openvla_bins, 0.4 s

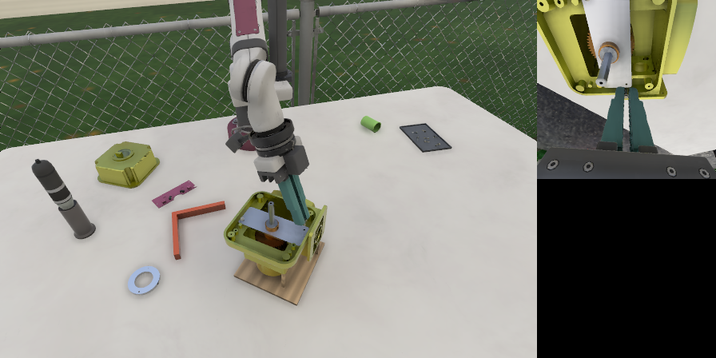R 57 64 533, 32 82 47, 58 -56 59, 6. Camera 561, -4 -76 -65

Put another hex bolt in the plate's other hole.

128 130 130 128 128 128 0
